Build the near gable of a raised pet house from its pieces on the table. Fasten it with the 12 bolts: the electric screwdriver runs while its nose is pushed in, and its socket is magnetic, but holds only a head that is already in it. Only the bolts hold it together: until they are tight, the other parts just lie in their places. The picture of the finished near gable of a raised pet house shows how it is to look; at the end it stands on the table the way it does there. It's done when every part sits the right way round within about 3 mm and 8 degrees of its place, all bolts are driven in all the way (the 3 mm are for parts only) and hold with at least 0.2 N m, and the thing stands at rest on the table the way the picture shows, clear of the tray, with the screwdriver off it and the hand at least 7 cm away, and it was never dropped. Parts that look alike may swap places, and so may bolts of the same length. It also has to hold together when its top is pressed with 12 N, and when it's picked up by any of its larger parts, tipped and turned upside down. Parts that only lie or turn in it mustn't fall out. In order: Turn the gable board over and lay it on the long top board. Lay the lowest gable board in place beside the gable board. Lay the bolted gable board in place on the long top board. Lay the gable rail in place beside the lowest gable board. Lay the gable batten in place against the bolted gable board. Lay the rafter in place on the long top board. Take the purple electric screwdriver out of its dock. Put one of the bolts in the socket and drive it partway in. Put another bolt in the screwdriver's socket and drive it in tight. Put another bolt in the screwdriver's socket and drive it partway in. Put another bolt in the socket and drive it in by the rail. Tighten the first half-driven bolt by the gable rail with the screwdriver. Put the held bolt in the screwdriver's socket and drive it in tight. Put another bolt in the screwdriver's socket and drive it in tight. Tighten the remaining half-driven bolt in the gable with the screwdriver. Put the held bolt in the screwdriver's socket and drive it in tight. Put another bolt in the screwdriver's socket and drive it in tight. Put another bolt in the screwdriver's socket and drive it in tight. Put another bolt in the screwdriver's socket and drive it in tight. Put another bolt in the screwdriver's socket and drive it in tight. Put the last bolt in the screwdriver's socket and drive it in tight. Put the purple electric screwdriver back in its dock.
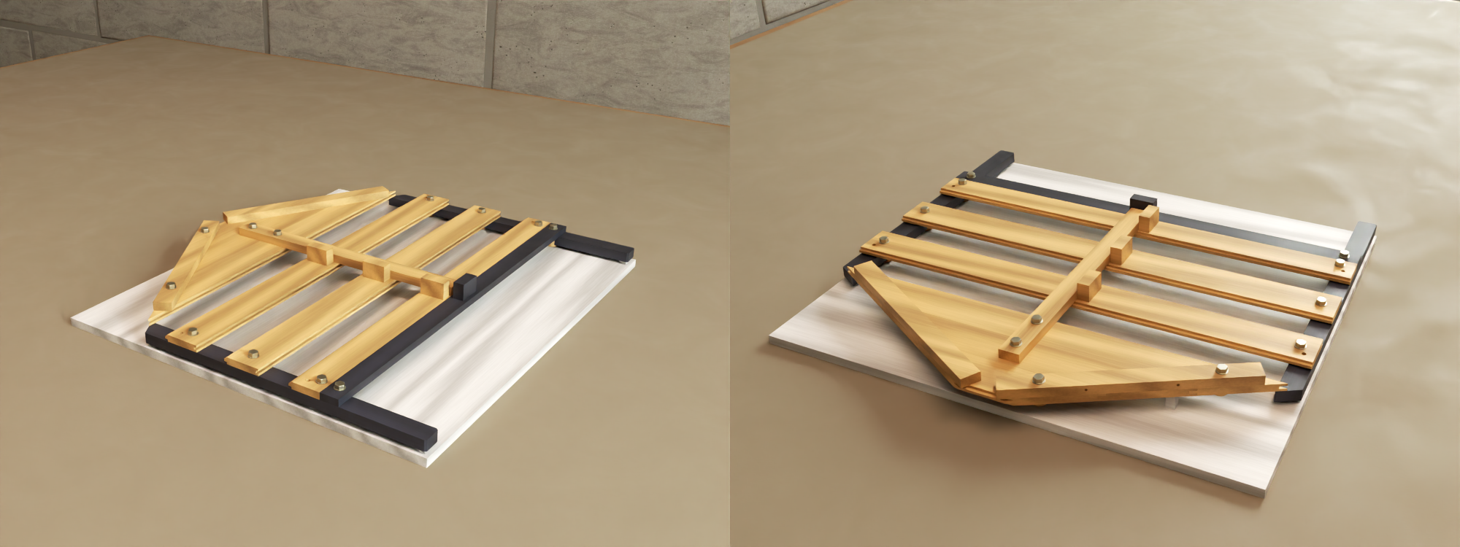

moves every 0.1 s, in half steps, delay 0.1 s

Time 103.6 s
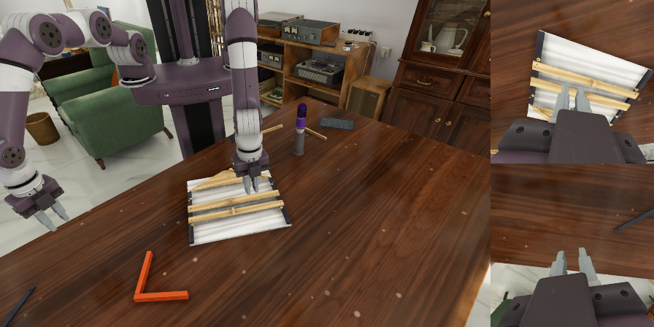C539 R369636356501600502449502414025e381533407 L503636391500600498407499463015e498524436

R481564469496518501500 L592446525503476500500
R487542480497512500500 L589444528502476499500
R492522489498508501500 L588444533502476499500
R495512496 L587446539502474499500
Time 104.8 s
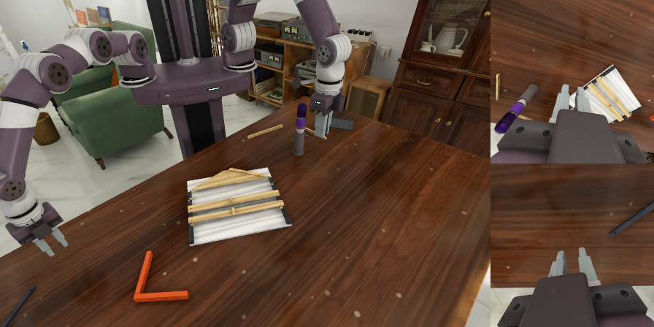C539 R365648351501600500440500420025e378547404 L554603416500600498438499422015e522502460

L521480521
L510490510500496500500
L506494505
hold
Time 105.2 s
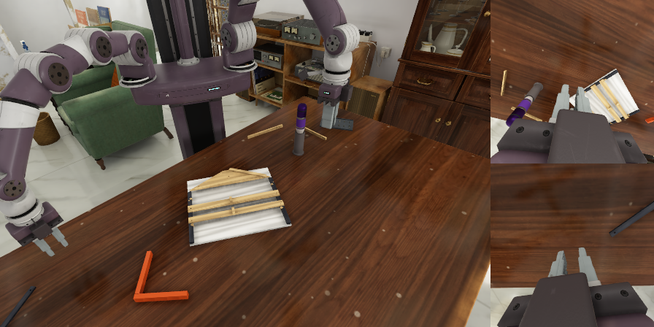C539 R365648351501600500440500420025e378547404 L557601419501600498441499419015e522500462

L502496503
hold
hold
hold
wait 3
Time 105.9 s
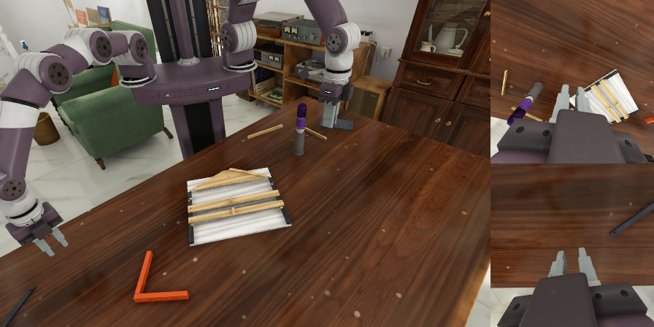C539 R365648351501600500440500420025e378547404 L557600419501600498441499419015e523500462

hold
B502496503
B507489508
B512481515
B517473521
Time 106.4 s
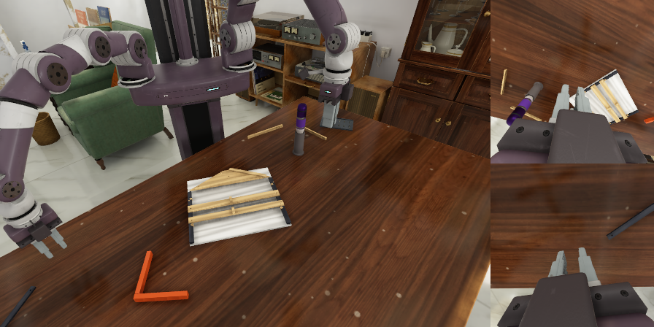C539 R366647346500600500442500419025e377547399 L556600418500600498443499418015e520500461

B521466526
B526460531
B529455535
B532451539
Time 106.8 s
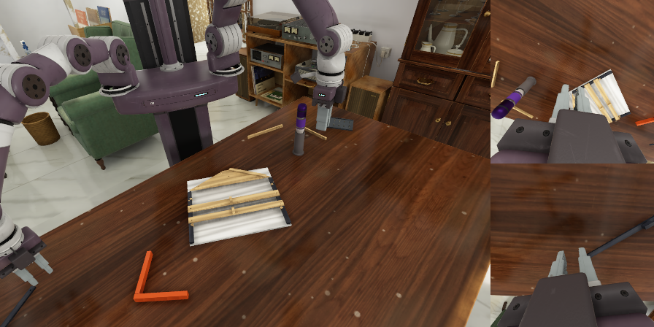C539 R366648325501600500449500414025e374547379 L550600414501600498451499413015e510500453

R498498501 B535447543
B538443545
B539442545
L497498500 B539442546
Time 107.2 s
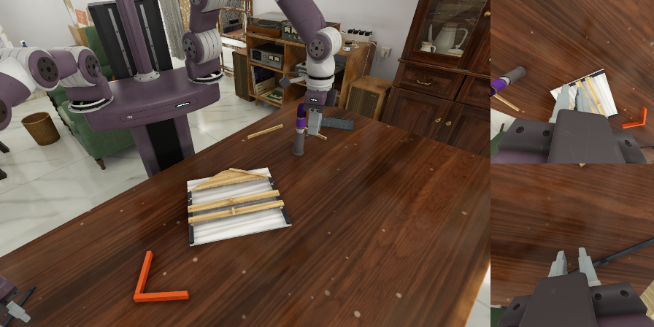C539 R372648295501600500461500408025e372547350 L542600407501600498463499407015e498500441

B538442546
B537443545
B536445543
B534449540
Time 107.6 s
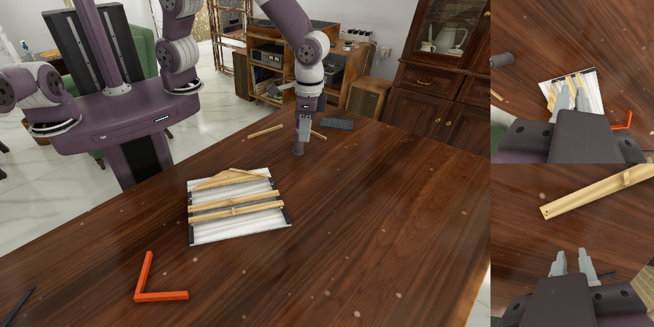C539 R381648265501600500474500403025e374547320 L534600400501600499476499403015e486500428

B530454536
B527459533
B523465528
B518472522
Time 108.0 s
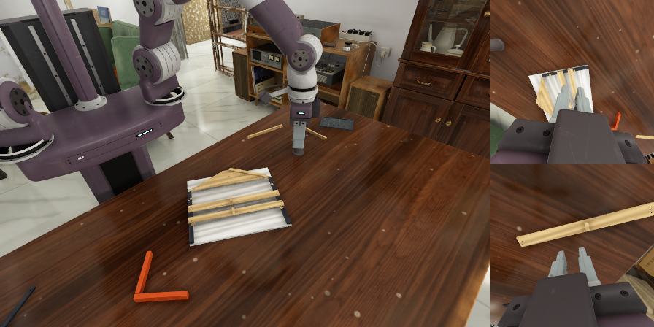C539 R391648244501600500483500401025e379547298 L530600393501600499485499401015e479500417

B513479516
B508487510
B503494504
hold
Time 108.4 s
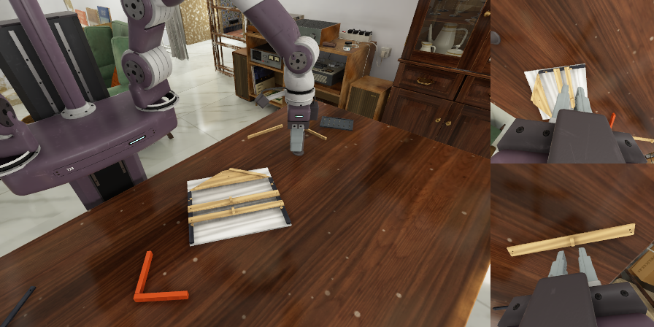C539 R394648237501600500487501401025e380546291 L529600391501600499489499401015e477500413

hold
hold
hold
hold
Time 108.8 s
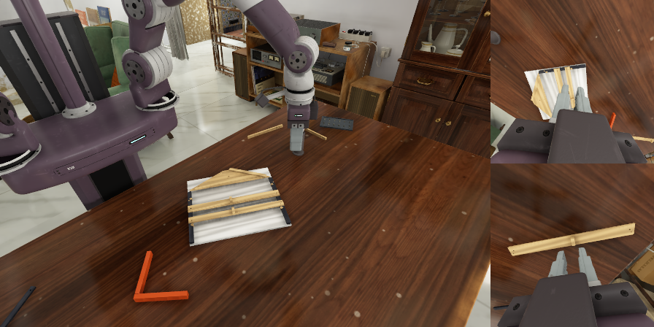C539 R394647238501600500487500401025e380547291 L529600392501600499489499401015e477500413

hold
hold
hold
hold
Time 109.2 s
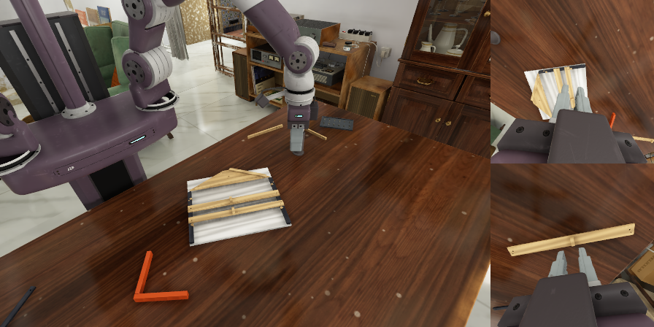C539 R394648238501600500487500401025e380547291 L529600391501600499489499401015e477500413

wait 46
R498504501
R501522502
R503540500500498500500
R503552500
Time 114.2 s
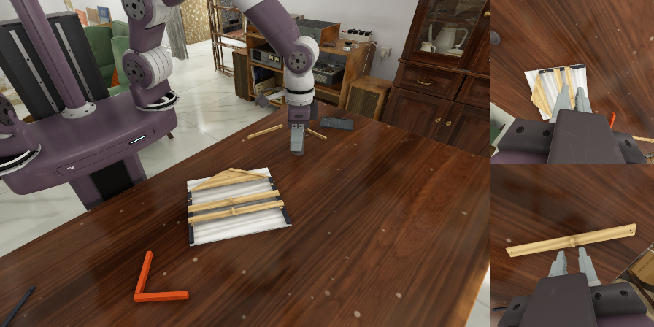C539 R395651238501600500487501401025e380552290 L529600392501600499489499401015e477500413

R502550499
R502540499
R501526502
R500510503
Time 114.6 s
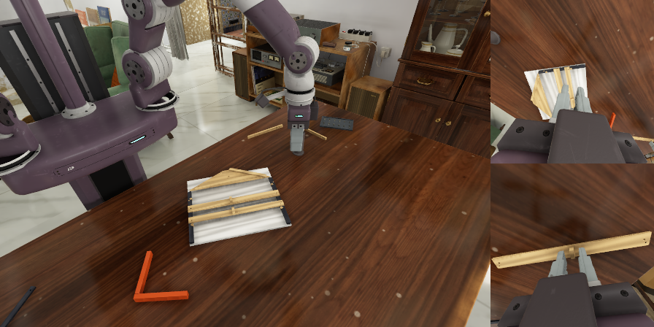C539 R395661237500600501488501401025e381562291 L529600391501600499488499401015e477500413

R498500501
hold
R498498501498500501475
hold
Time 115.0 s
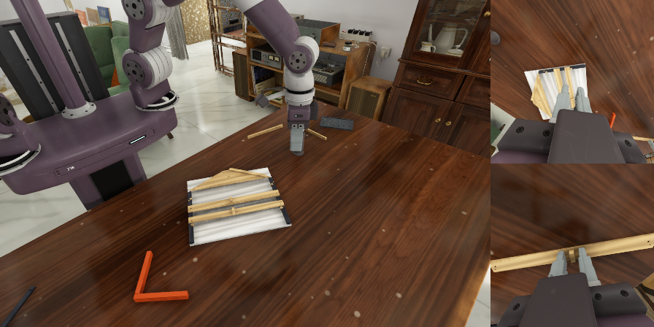C539 R395662237500600500488500401017e381562291 L529600391501600499489499401015e477500413

R500498503
hold
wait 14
R500488503
R504460505
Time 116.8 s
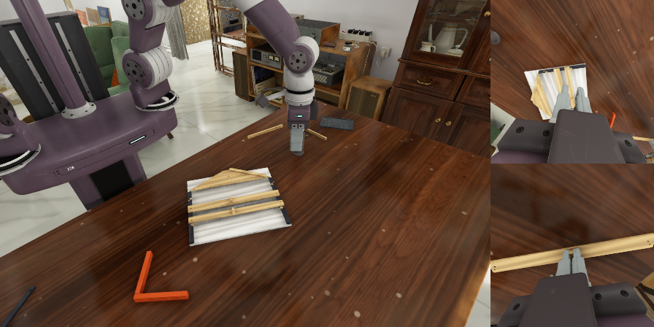C539 R395662238500600500488500401007e381561291 L529600391501600499489499401015e477500413

R518438514500506500500
R541438537502516499500
R562450558502526499500
R572466571503532500500
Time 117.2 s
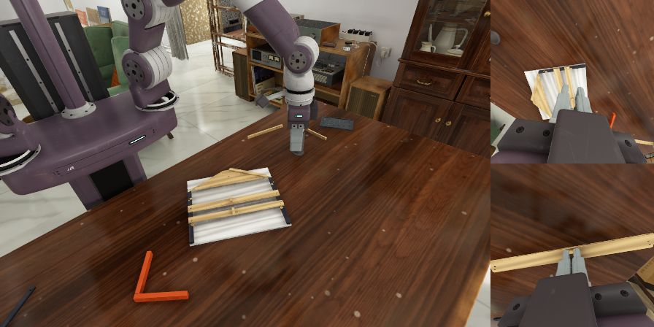C539 R401651242501600499480499402007e386545293 L529600391501600499489499401015e477500413

R574480577503534500500
R573484580502536499500
R572486581502536499500
R572488581502538499500
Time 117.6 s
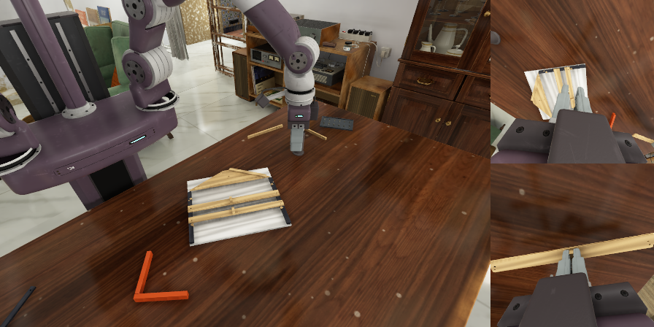C539 R417647258500600500455500411007e397536301 L529600391501600499489499401015e477500413

R572490581502538499500
R571490580502538499500
R570492582502540499500
R571496584502542499500
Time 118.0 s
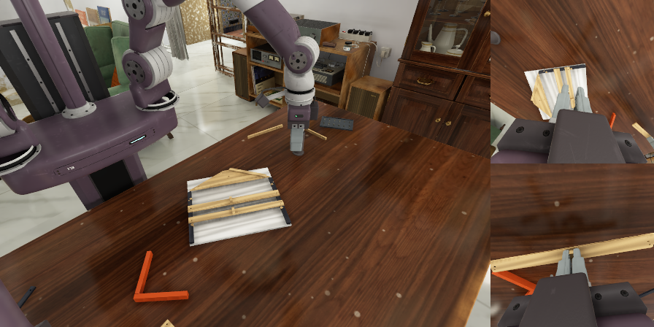C539 R432645275500600500432500427007e407532310 L529600392501600499489499401015e477500413

R570498585502542499500
R565500589502542499500
R563500586502542499500
R565500586502542499500
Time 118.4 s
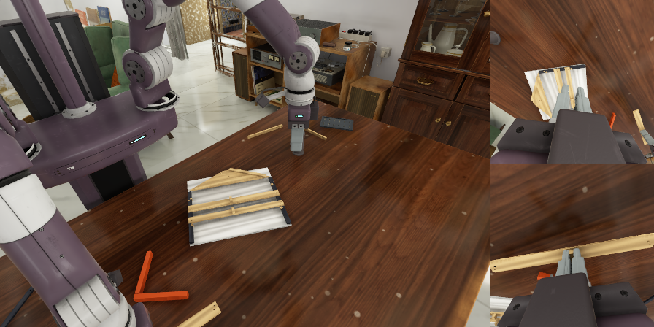C539 R447645293500600500413500451007e417531321 L529600392501600499489499401015e477500413

R567502588502542499500
R563502586502542499500
R557502585502540499500
R555502589500540500500
